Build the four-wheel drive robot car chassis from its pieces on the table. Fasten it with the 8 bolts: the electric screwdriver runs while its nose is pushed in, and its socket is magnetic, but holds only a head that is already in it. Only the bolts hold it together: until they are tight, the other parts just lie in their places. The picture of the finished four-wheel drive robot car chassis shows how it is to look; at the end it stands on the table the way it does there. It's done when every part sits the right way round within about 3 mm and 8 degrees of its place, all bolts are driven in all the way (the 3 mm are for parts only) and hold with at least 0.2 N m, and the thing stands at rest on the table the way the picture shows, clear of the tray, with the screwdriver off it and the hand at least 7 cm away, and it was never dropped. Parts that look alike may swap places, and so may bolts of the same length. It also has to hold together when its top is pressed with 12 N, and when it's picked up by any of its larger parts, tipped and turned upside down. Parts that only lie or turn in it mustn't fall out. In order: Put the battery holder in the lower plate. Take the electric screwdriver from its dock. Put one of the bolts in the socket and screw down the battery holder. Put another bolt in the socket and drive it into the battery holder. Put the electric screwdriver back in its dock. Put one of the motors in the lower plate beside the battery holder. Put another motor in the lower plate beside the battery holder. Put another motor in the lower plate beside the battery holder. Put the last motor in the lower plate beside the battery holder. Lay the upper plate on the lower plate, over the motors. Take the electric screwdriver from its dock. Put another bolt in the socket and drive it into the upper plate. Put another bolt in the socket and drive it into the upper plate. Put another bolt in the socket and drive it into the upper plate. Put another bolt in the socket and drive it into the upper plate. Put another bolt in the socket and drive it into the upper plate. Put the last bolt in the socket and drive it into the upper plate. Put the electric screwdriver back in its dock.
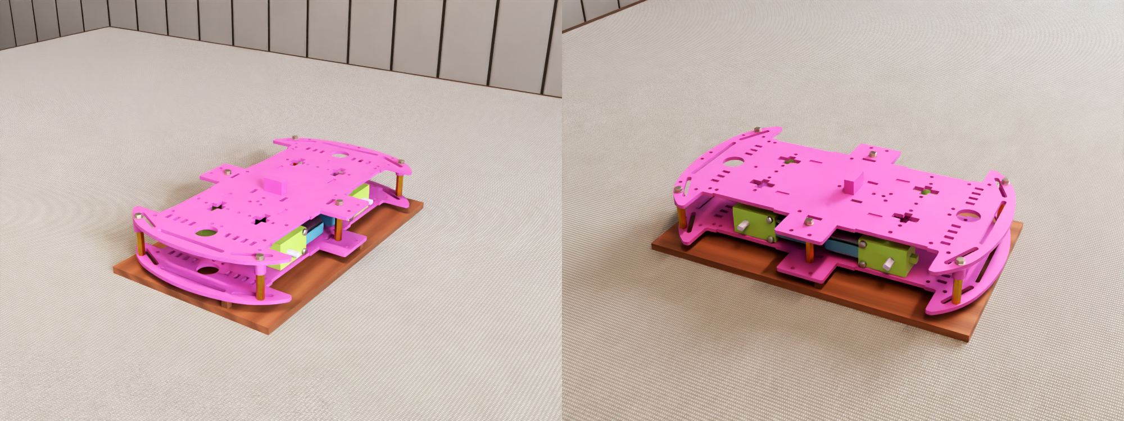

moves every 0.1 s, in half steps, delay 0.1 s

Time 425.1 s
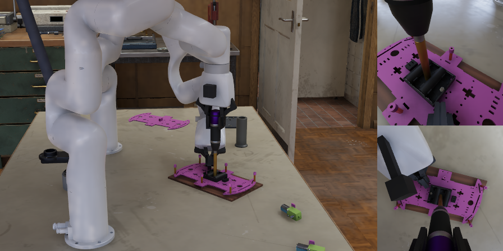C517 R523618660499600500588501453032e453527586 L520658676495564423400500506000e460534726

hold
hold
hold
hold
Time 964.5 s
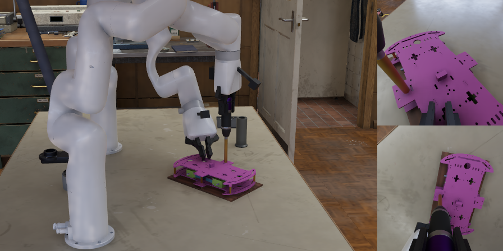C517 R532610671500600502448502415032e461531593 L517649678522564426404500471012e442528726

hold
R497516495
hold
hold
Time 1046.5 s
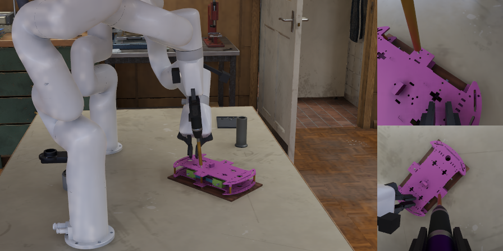C517 R508603645509599511502511401032e425527566 L507647674492582443401500513012e439527731

hold
hold
hold
hold
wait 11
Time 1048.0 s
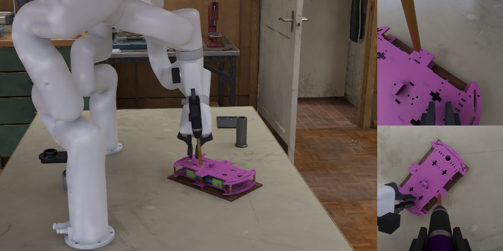C517 R508603645509599511502511401032e425527566 L507647674492582443401500513012e439527731

hold
hold
hold
hold
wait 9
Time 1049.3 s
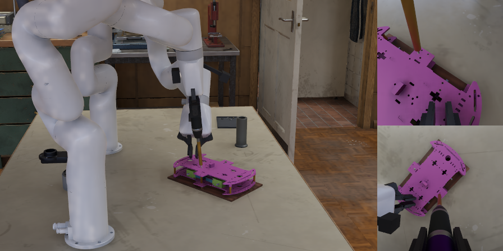C517 R508603645509599511502511401032e425527566 L507647674492582443401500513012e439527731

hold
hold
hold
hold
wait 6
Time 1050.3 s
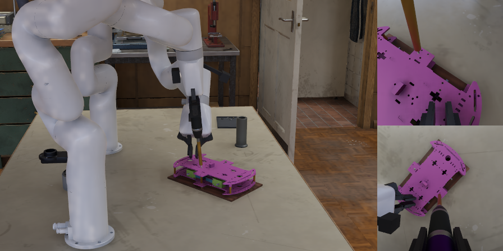C517 R508603645509599511502511401032e425527566 L507647674492582443401500513012e439527731

hold
hold
hold
hold
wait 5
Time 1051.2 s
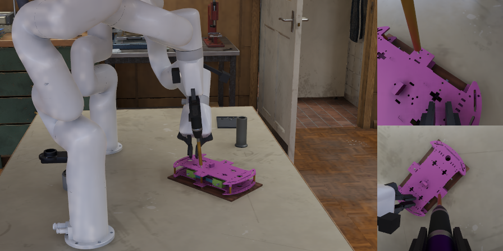C517 R508603645509599511502511401032e425527566 L507647674492582443401500513012e439527731

hold
hold
hold
hold
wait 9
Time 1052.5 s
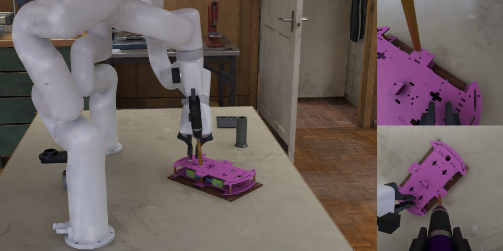C517 R508603645509599511502511401032e425527566 L507647674492582443401500513012e439527731

hold
hold
hold
hold
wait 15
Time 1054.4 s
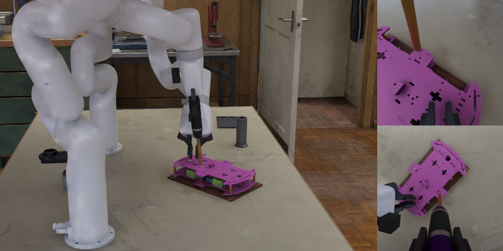C517 R508603645509599511502511401032e425527566 L507647674492582443401500513012e439527731

hold
hold
hold
hold
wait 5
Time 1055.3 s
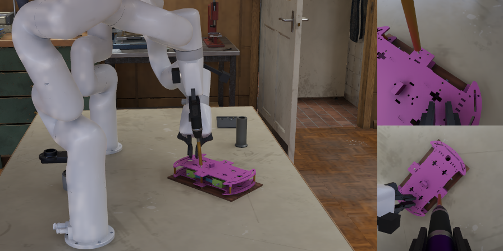C517 R508603645509599511502511401032e425527566 L507647674492582443401500513012e439527731

hold
hold
hold
hold
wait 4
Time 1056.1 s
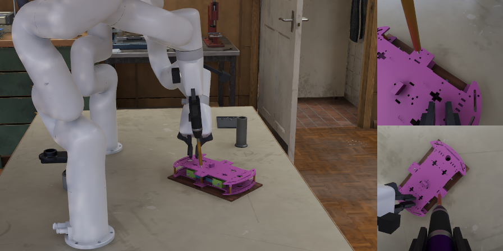C517 R508603645509599511502511401032e425527566 L507647674492582443401500513012e439527731

hold
hold
hold
hold
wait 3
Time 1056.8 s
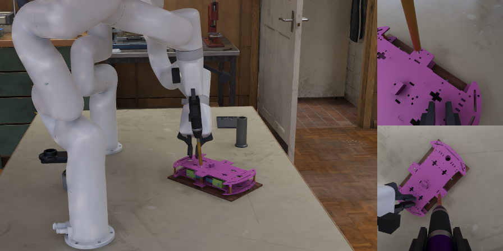C517 R508603645509599511502511401032e425527566 L507647674492582443401500513012e439527731

hold
hold
hold
hold
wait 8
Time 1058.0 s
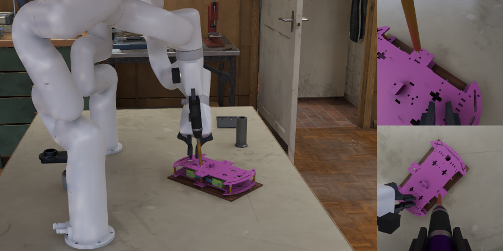C517 R508603645509599511502511401032e425527566 L507647674492582443401500513012e439527731

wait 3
R500500500
R502506501 L502504501
R502512501 L502508501
R502512501 L501510502
R501510502 L501510502500502500500
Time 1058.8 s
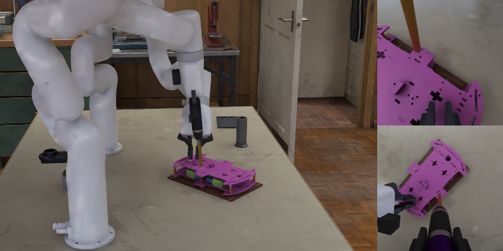C517 R508605645509599511502510401032e425527566 L507649674492582443401500513012e440527730

R502508501 L499510502
R500506500 L498506499
R500502500 L498508499
R498502499
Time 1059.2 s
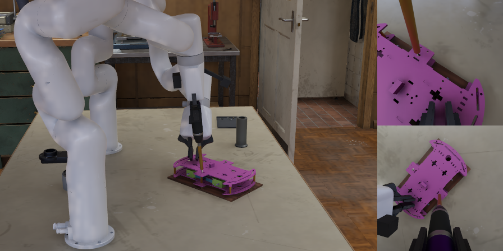C517 R508607645509599511501510401032e426527567 L507650674492582443401500514012e441527730

hold
hold
R499500498
hold
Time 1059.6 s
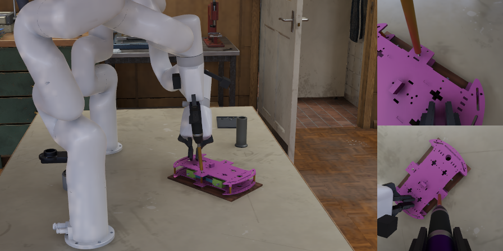C517 R508607645509599511502511401032e426527567 L507650674492582443401500514012e441527730

R499500498
hold
hold
R499500498
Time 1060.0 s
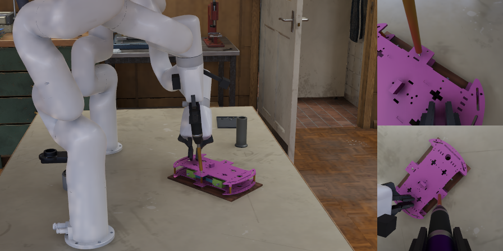C517 R508607644509599511502511401032e425527566 L507650674492582443401500514012e441527730

hold
hold
R499498502
hold
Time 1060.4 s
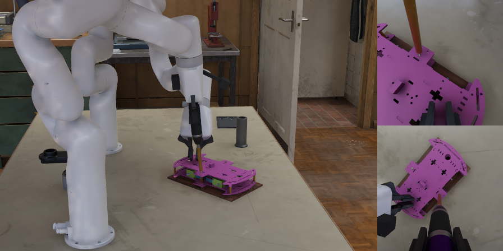C517 R507607644510599511502511401032e425527566 L507650674492582443401500514012e441527730

hold
R500500500
R502500501
hold
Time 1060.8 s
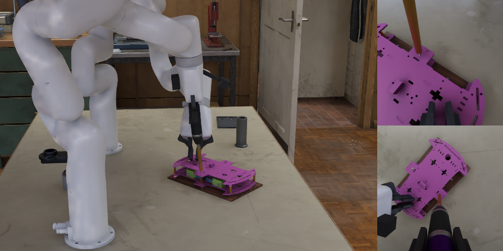C517 R508608645510599511502511401032e425527566 L507650674492582443401500514012e441527730

R500498500
hold
hold
hold
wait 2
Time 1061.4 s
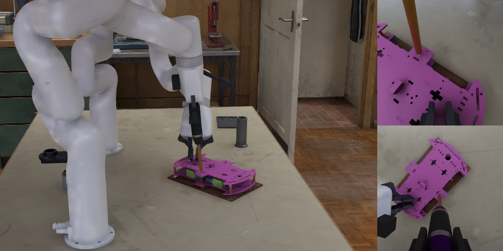C517 R508608645510599511502511401032e425527566 L507650674492582443401500514012e441527730

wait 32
R501498502499500502500
R506498508497500505500
R512498511492500506500
R512498516492500508500
R514498516491500510500
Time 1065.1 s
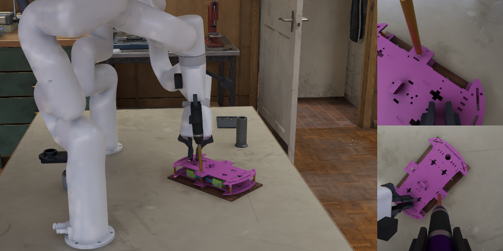C517 R509608646506600507501507400032e431526570 L507650674492582443401500514012e441527730

R515498514491500510500
R512498511494500509500
R508498508495500505500
R507498506497498503500
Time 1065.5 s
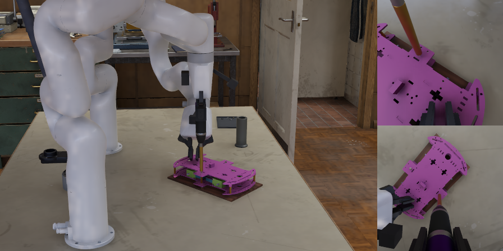C517 R512607649500600501501501400032e438525575 L507650674492582443401500514012e441527730

R503498503
R502498501499500502500
hold
hold
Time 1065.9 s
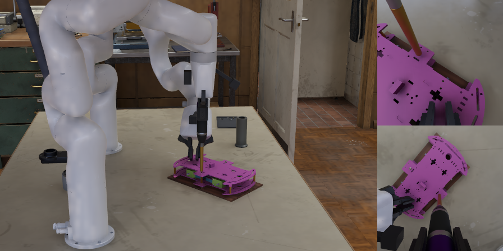C517 R513607650498600500501500400032e440525576 L507650674492582443401500514012e441527730

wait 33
R498500499
R498504499
R499508498
R499508498
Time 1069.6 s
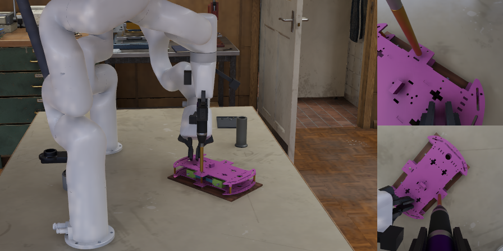C517 R513608650499600500501500400032e439525576 L507650674492582443401500514012e441527730

R497510497
R497510495
R497510497
R497512497
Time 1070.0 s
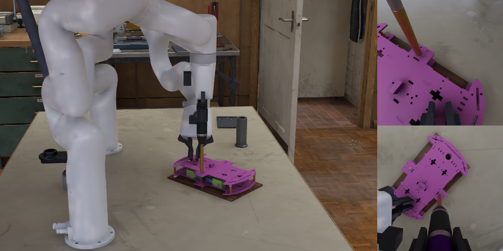C517 R513608650499600500502500400032e439525576 L507650674492582443401500514012e441527730

R497512497
R497512497
R497512497
R497514497
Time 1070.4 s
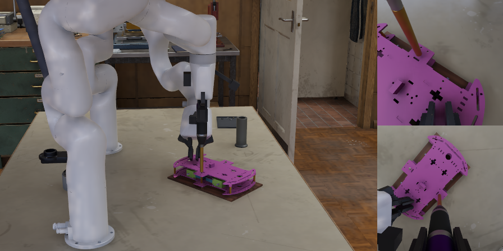C517 R513609650499600500501500400032e439525576 L507650674492582443401500514012e441527730

hold
hold
R497514497
hold
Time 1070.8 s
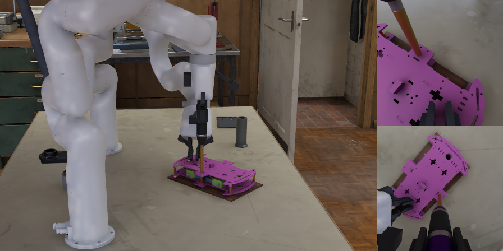C517 R513609650499600500501500400032e439525576 L507650674492582443401500514012e441527730

hold
hold
R497514495
hold
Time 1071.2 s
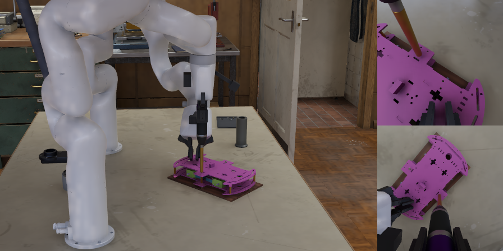C517 R513609650499600500502500400032e439525576 L507650674492582443401500514012e441527730

hold
R497514497
hold
hold
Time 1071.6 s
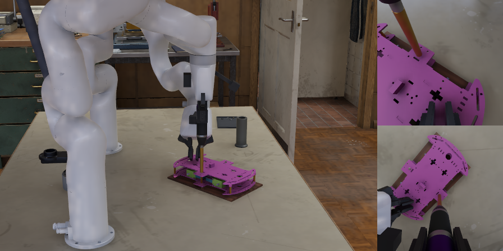C517 R513609650499600501501501400032e439525576 L507650674492582443401500514012e441527730

hold
R497514497
hold
hold
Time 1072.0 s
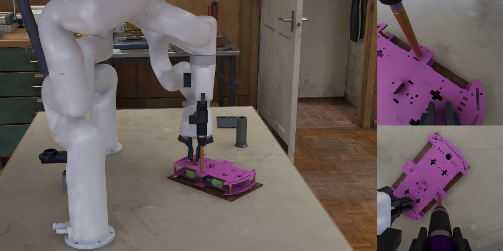C517 R513610650499600500501500400032e439525576 L507650674492582443401500514012e441527730

R497514497
hold
R497514495
hold
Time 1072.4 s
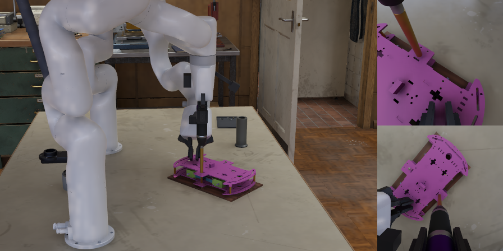C517 R513610650499600500502500400032e439525576 L507650674492582443401500514012e441527730

hold
R497514497
hold
hold
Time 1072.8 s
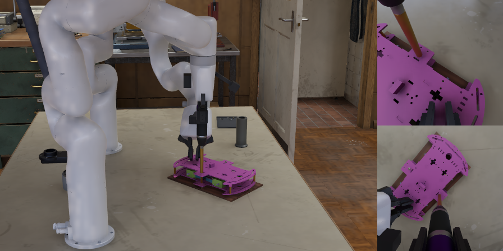C517 R513610650499600500501500400032e439525576 L507650674492582443401500514012e441527730

R497514497
hold
hold
R497514495
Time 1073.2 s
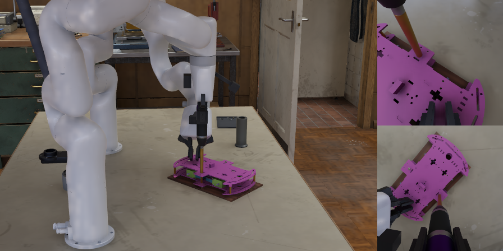C517 R513610650499600500503500400031e439525576 L507650674492582443401500514012e441527730

hold
hold
hold
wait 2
Re496500507
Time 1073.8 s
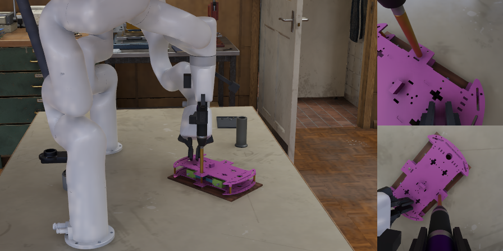C517 R513610650499600501502501400031e439525576 L507650674492582443401500514012e441527730

hold
hold
hold
hold
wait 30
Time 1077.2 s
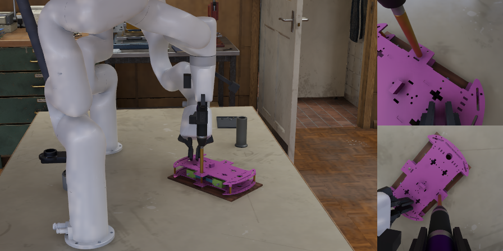C517 R513610650499600501502501400031e438525577 L507650674492582443401500514012e441527730

hold
hold
hold
hold
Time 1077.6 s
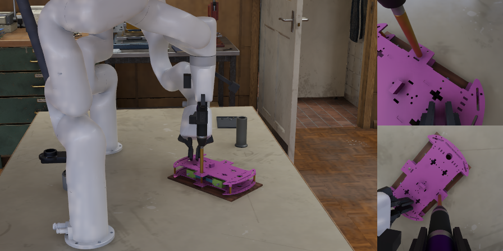C517 R513610650499600501502501400031e438525577 L507650674492582443401500514012e441527730

hold
hold
hold
R497510497
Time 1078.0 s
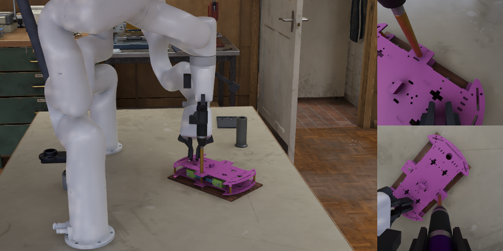C517 R513610650499600501502501400031e438525577 L507650674492582443401500514012e441527730

R499504498
R498498499
R499492498
R501482498
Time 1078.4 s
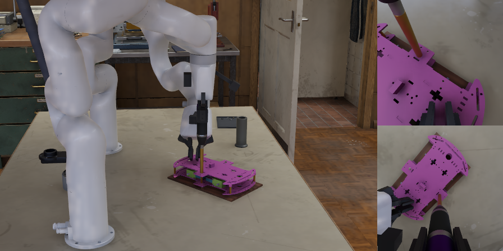C517 R513609650499600501502501400031e438525577 L507650674492582443401500514012e441527730

R501466498
R502454501 L498502499
R500448500 L500494500
R502452501 L501486498
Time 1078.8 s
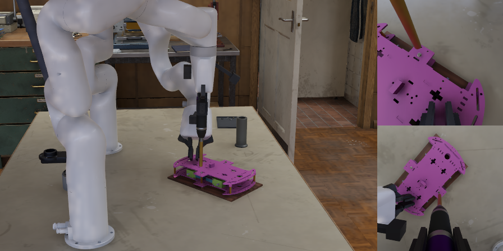C517 R512600650498600500502500400031e437525576 L507649674492582443401500514012e441527730

R502466501 L502480499
R500484500 L502484501
R500492500
L500500500
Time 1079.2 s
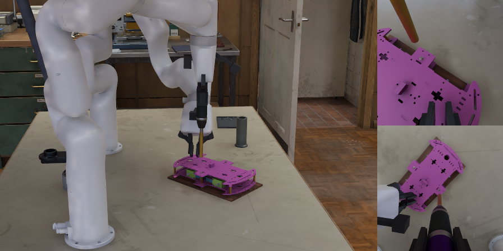C517 R513596649498600500502500400031e437525576 L508646674492582443401500514012e439526731

hold
hold
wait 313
L501490504
L501478511502500501503
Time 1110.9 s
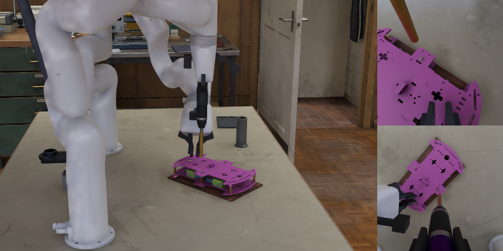C517 R513596650498600500502500400031e437525576 L508646674492582443401500514012e438526732

L506466533504500499503
L510458556507502498503
L521470576509502496496
L526490590514504495500
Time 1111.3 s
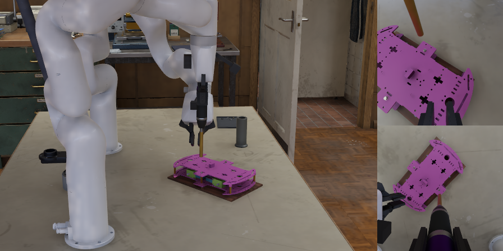C517 R513596649498600500502500400031e437525576 L510638685493585447401501515015e431525737

L528504598516504494500
L530504597517506492500
L528506598519506492500
L526506596518504494500
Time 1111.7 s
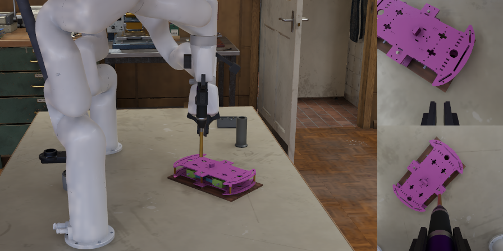C517 R513596650498600500502500400031e437525576 L516639707496591459402505519009e430525739

L528504598518504494500
L526504598518506494500
L526506598519504492500
L526508596519504492500
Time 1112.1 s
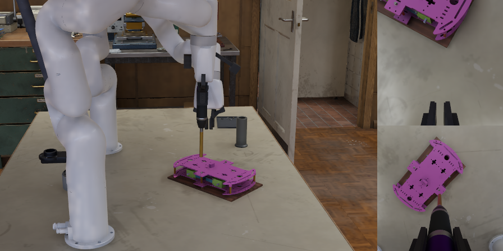C517 R513596650498600500502500400031e437525576 L522640728500596471403506523009e433525739

L530506597518506494500
L527506592518506494500
L529506594518504494500
L529504593518504494500
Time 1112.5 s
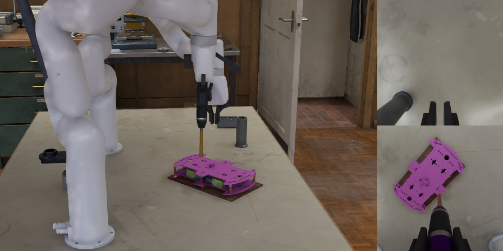C517 R513596650498600500502500400031e437525576 L528642749503599484404507528009e438526740

L528504596518506494500
L526504592518506494500
L525504593518504494500
L526502596518504494500
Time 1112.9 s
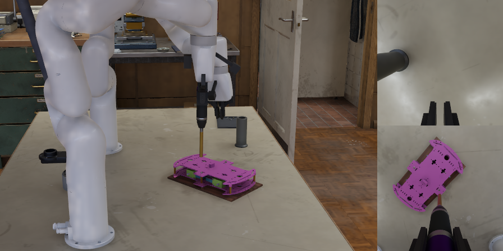C517 R513596650498600500502500400031e437525576 L534642771507600497406507533009e445528741

L526504598518504494500
L525504600520506495500
L525504600519506497500
L525504600519504497500e546520506
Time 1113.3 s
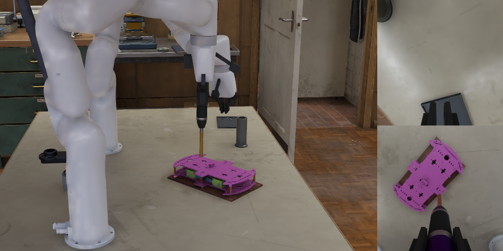C517 R513596649498600500502500400031e437525576 L540643796510599512408504538009e454531743

L525504593518504494500
L525506593518506494500
L525508595518504496500
L527514592518504496500
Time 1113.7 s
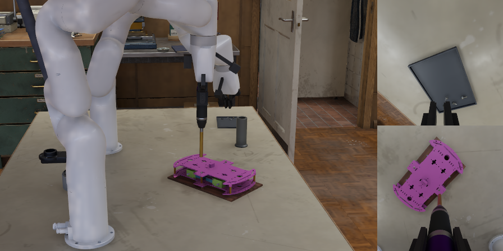C517 R513596649498600500502500400031e437525576 L546645817513596525409502542009e464536746

L522528572516504496500
L512546549511502499500
L507546520
L504532507502500499500
